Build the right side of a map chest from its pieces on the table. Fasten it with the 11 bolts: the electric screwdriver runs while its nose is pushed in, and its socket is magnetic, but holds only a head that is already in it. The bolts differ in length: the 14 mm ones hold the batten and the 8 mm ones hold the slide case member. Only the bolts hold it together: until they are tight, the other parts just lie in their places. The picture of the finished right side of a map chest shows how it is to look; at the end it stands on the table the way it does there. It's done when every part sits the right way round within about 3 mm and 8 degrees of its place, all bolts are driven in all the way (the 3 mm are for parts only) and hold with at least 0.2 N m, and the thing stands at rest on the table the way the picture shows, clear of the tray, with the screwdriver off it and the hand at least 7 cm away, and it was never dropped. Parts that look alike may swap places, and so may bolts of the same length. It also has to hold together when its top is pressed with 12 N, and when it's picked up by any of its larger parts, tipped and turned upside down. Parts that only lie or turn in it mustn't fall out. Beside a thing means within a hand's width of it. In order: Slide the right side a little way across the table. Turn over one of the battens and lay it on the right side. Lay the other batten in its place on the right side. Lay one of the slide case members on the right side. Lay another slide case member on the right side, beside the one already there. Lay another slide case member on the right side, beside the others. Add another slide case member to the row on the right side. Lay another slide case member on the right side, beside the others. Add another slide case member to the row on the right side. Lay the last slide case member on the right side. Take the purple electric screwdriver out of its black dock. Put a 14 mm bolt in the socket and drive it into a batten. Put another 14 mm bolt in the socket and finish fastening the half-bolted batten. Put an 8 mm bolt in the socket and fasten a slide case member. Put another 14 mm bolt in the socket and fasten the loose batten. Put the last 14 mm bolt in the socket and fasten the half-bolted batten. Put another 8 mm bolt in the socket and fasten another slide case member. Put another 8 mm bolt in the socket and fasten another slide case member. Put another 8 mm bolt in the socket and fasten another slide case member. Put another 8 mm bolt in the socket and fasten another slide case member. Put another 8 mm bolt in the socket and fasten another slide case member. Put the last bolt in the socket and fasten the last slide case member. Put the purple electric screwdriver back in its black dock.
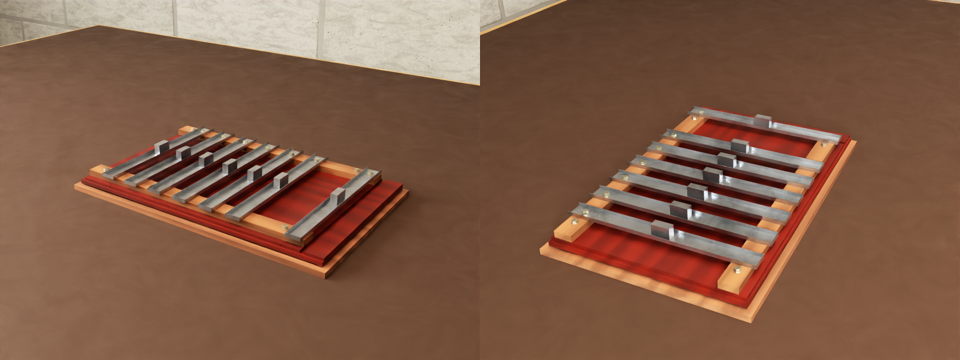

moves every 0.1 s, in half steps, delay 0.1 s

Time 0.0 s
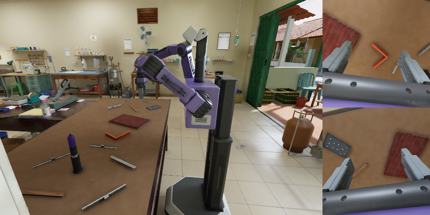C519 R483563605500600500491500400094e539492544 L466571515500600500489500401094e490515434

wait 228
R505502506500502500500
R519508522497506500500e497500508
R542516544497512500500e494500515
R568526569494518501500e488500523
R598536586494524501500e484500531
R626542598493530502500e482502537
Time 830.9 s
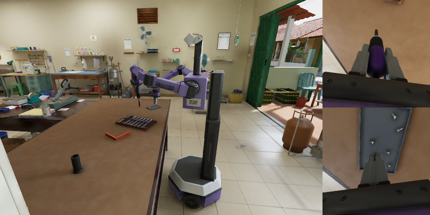C519 R480633671493598482414503550002e560547702 L447587617506598517410498545030e479544533

R476482489433468535500 L586488602524492491500
R480484493444474531500 L585492600524492491500
R485486494459482521500 L582494594524492491500
R491492496475490513500 L575500587522492491500e507514533
L562506574518494493500
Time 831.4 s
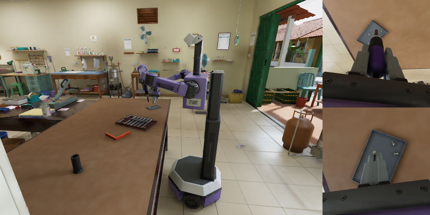C519 R476630669481581444405500532002e565556705 L463585637510594532408497539030e480545539

R500500497496498502500 L545516557514496495500
L528518539
L516520522
L509514512
hold
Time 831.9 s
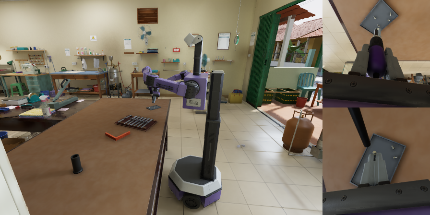C519 R476630669480577439405499530002e565558705 L472588648512590541407496536030e482548544

hold
hold
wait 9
L497502500
L492508501
L488512503
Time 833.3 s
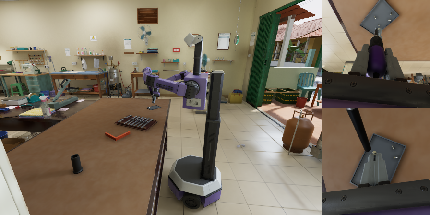C519 R476630669480577439405499530002e565558705 L472590649512590541407496536030e482548545

L489514504
R500498500 L496514505
L502514507
L504510505
L503506502
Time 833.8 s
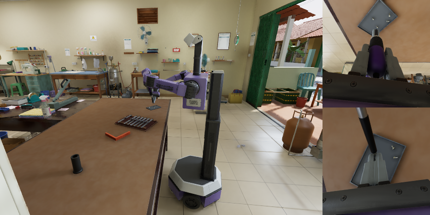C519 R475630669480577439405499530002e565558705 L471593650512590541407496536030e482550546

hold
hold
L500502500501500498500
L502502501
hold
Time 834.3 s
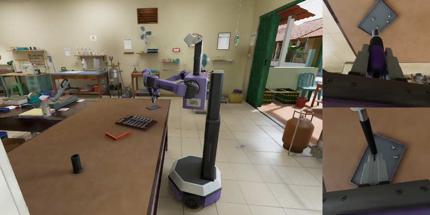C519 R476630669480577440405499530002e565558705 L471594650512590541407496536030e482550546

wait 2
L502500501
L500500503
hold
L499500504
hold
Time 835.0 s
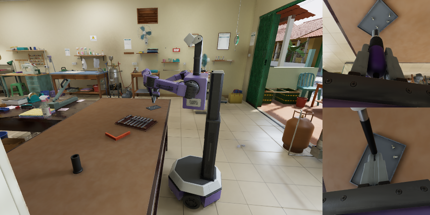C519 R476630669480577440405499530002e565558705 L471594651513590541407497536030e482550547

hold
L502500501
L503500500
hold
L503502500
hold
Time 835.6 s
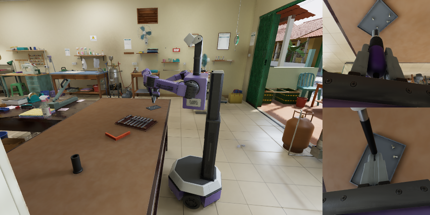C519 R476630669480577440405499530002e565558705 L471594651512591541407496536030e482550547

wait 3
L502500501
hold
L500498503
L499498504
hold
hold
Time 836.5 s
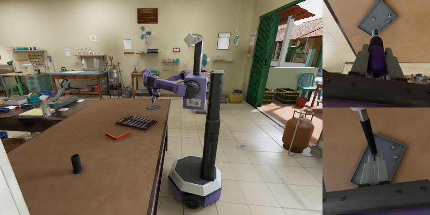C519 R476630669480577440405499530002e565558705 L471593651513591540407497536030e482550547

hold
L502500501
L503502500
hold
hold
hold
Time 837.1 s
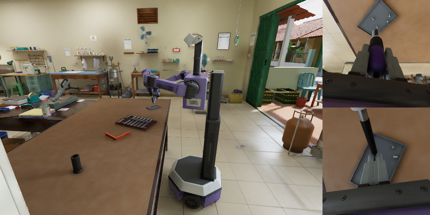C519 R476630669480577440405499530002e565558705 L471594651512591541407496536030e482550547

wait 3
L502500501502504501500
L502500501504516508500e497512500
L502500501506532515500
L500500500507542518500
L500500500508540516500
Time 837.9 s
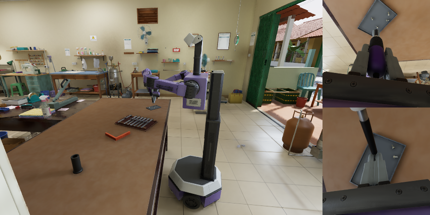C519 R476630669480577440405499530002e565558705 L471593651512591541412491546030e482551547

L500500500506528512500
hold
hold
hold
hold
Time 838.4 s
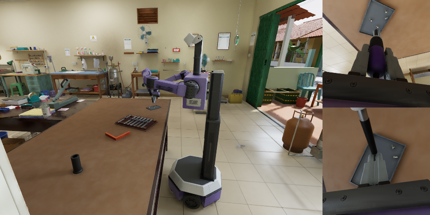C519 R475630669480577440405499530002e565558705 L471594650513590541421484559030e482552547

hold
L502500501502504501500
L502498501504518508500
L502498501505532514500
L502498501507542518500e500516503
L502500501508544519500
L502500501508546519500
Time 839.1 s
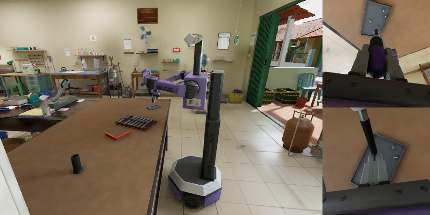C519 R476630669480577440405499530002e565558705 L471593650513591540434478571030e482553547

L500500500508540516500
L502500501504526511500
L502500501504512505500
hold
hold
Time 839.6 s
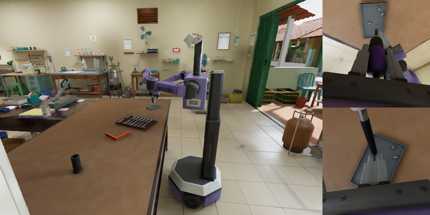C519 R476630669480577440405499530002e565558705 L471593650513591540453470583030e482555548

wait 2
L502498501503508502500
L502498501506522509500
L500498500506536515500
L500500500507542518500
L500500500508544519500e499518504
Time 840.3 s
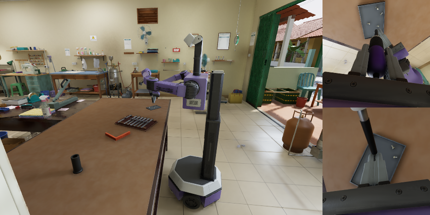C519 R475630669480577440405499530002e565558705 L470593650513591540463467587030e482555548

Re498496499 L502498501508544519500
L502498501506538515500
hold
hold
hold
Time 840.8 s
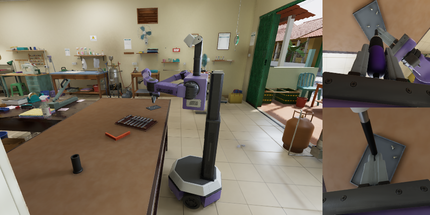C519 R475630669480577439405499530002e565558705 L470594651514591540493461592030e482558549

hold
hold
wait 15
R501500498500500500514
R501500498500500500510
hold
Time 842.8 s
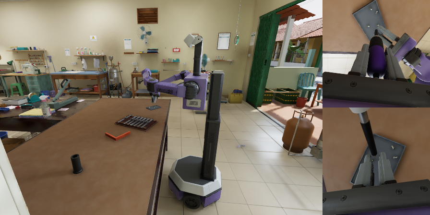C519 R476630669480577439405499530014e565557705 L470594651514591540494460592030e482558549

L500498497502500501500
R500500500 L500496497
R502500501 L499492494
R501500496 L498486489
R502502481497502500500 L497478478498498499500
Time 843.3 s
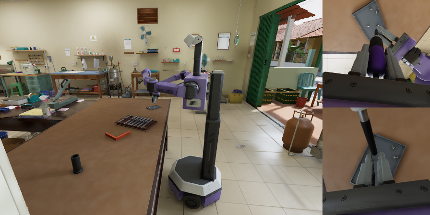C519 R476630669480577439405499530012e565558705 L470593650514590541494460591030e482558548

R499500454496502502500 L494474455497492500500
R498498423493502502500 L490476427493484502500
R494494395493504502500 L486482399490476503500e472480408
R493492377490504503500 L483492374486470502500
R490490367490506503488 L485498358484466501500
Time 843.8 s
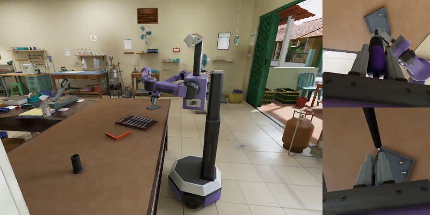C519 R475630656479575437405499531012e564558705 L469589638508592538485463592030e479554538

R491492366489504504500 L488502350484464501500e488476373
R491492366489504504500 L489502349483464500500
R493492367489504504500 L487502348483462500500e509480379
R492492368489506504500 L486502346481462498500
R489492369491506506500 L488504343482462497500e526486379
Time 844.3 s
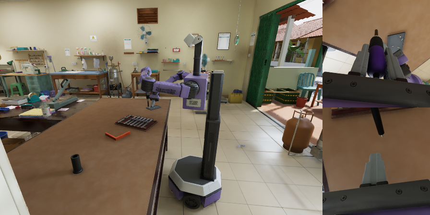C519 R473629627475569432406500534000e556558702 L466590607499596529461473588030e476549512

R486492369491506506500 L489506342482462497500
R486492366491504506500e423484452 L487508342482462497500
R486492366489504504500 L486506346482460494500e545496394
R487494368489504504500 L485506348482460494500
R489496369489506504500 L486508349483460492500
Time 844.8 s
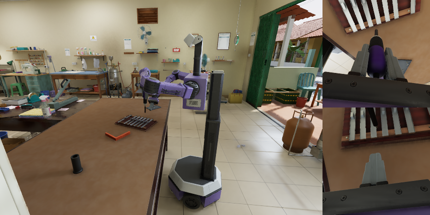C519 R471627599471564429407499537000e542556693 L463591574495599516438485577030e484547487

R491494370491506506500 L486506349483462492500
R491494370491506506500 L487508355484464491500e559518419
R491494370491506506500 L490514367486466492500
R490498374491506506500 L492522394490472493500
R488500380491504506500e445472383 L496528426494480495500
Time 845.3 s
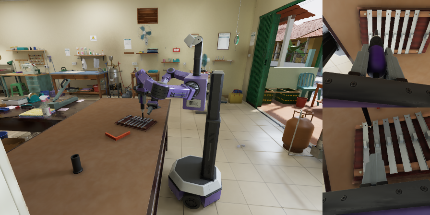C519 R469627572467558425409500541000e525549674 L461593544498600504419496558030e496549469

R489508399492504504500 L498530456495488496500
R491516423495504504500 L502526481
R495522451 L502520494
R497522475498502503500
R499518492
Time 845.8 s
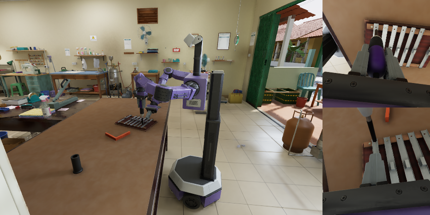C519 R468629553464554424410500543000e516546654 L461599537500600502415499552030e501552463

hold
hold
hold
hold
hold
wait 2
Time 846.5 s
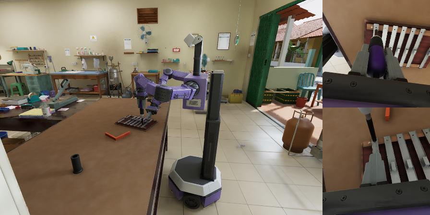C519 R467631553463553424410499543000e516548652 L461599537500600502415499552030e501552463

hold
hold
hold
hold
hold
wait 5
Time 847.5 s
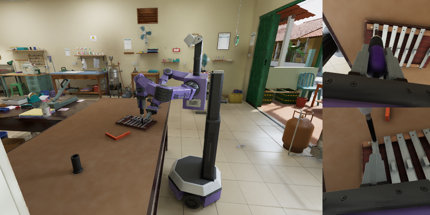C519 R467631553463553424410499543000e516548652 L461599537500600502415499552030e501552463

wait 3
R501504498 L499498494
R502508497 L497498490
R504512498 L497500490
R503510500 L499502494
L501504498
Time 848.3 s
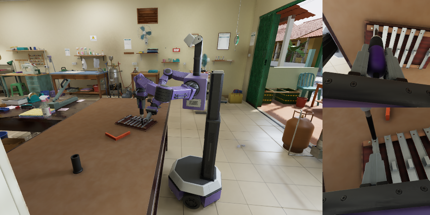C519 R468632552463553424410499543000e515549652 L460599535500600502415499552030e501553462

L503504500
L503506500
L501506498
L500506500
L500504500
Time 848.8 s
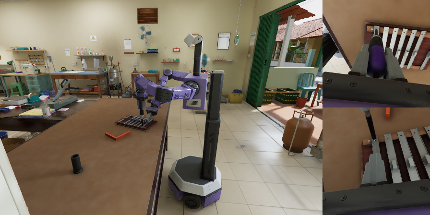C519 R468633553463553424410499543000e515550652 L461601535500600502415499552030e502553462

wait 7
L500498500
hold
hold
hold
L500498500
hold
hold
hold
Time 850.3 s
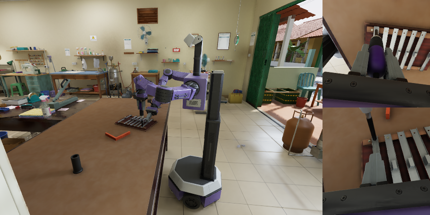C519 R468633553463553424410499543000e515550652 L460602535500600502415499552030e502553462

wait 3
L500500500
R503500500 L499502502
L499506502
L500508500
L500510500
L501512498
R498506499
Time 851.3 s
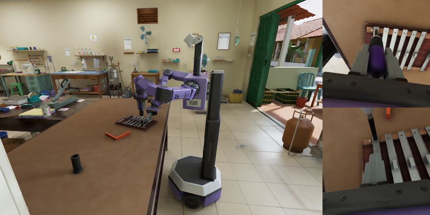C519 R468633553463553424410499543000e515550652 L460602535500600502415499552030e502554462

R498510499
R498512499 L500508500
R499510502 L498508499
R499510502
R499512502
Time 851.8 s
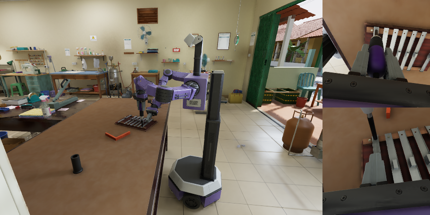C519 R468634552463553424410499543000e515551652 L460603535500600502415499552030e502554462

hold
hold
hold
hold
hold
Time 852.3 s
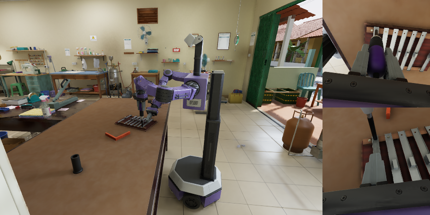C519 R468634552462552423410499543000e515552652 L460603535500600502415499552030e502554462

hold
hold
L498508499
L498510499
hold
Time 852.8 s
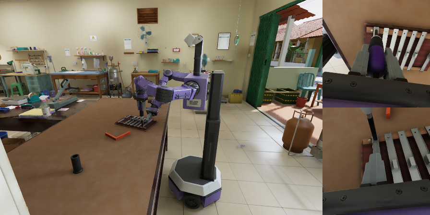C519 R468634552462552423410499543000e515552652 L460603535500600502415499552030e502554462

hold
hold
hold
hold
hold
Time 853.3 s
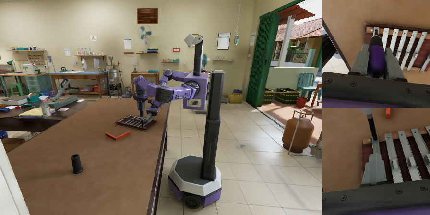C519 R468634552462552423410499543000e515552652 L460603535500600502415499552030e502554462

L498510499
hold
hold
hold
hold
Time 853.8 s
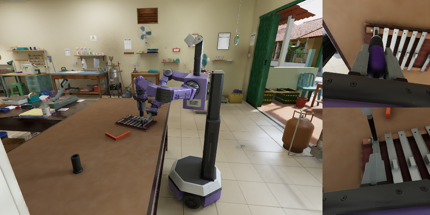C519 R468634552462552423410499543000e515552652 L460604535499600502415499552030e502554462

hold
hold
L498510499
hold
hold
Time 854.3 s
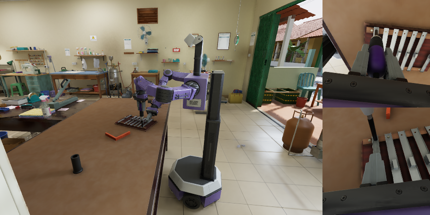C519 R468634552462552423410499543000e515552652 L460604535500600502415499552030e502554462

L498508499
hold
hold
hold
hold
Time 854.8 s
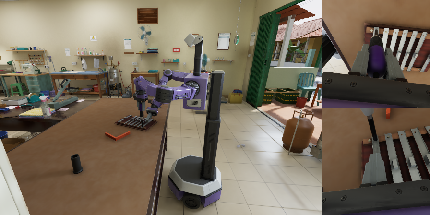C519 R468634552462552423410499543000e515552652 L460604535499600502415499552030e502554462

hold
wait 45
L498504499500498500500
L498496499500496500500
L498486499500494500500e499502502
R500506500 L498472499498494499500
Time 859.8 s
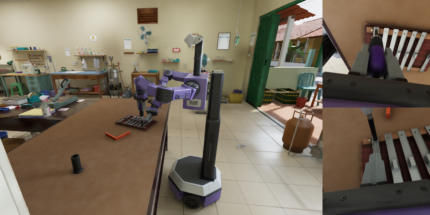C519 R468634552462552423410499543000e515551652 L460603535499600502414499551030e502554462

R500500500 L498452499
R502486501 L500442500500496500500
R500468500 L502442501
R500454500 L500454503
R500454500 L500470503
